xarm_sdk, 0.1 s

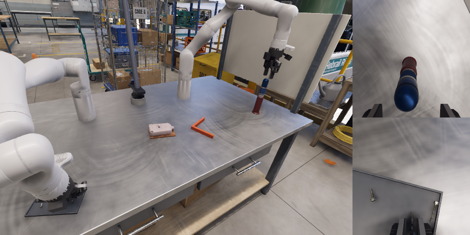R 595 -458 39, -42 9 -90, 19 98 1, 12. L 472 635 264, 0 0 -100, 87 -50 0, 63. Camera 1053 -381 554, -71 47 -52, 52 85 6
right.set_servo_cartesian([595.1, -457.7, 39.4, 179.6, -25.3, 169.2])
right.set_gripper_position(120)
left.set_servo_cartesian([471.6, 634.6, 264.1, -179.9, 0.0, 60.1])
left.set_gripper_position(622)

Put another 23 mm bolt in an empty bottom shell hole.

right.set_servo_cartesian([593.0, -457.4, 32.3, 179.7, -25.1, 169.2])
left.set_servo_cartesian([471.6, 634.5, 264.2, -179.9, 0.0, 60.1])
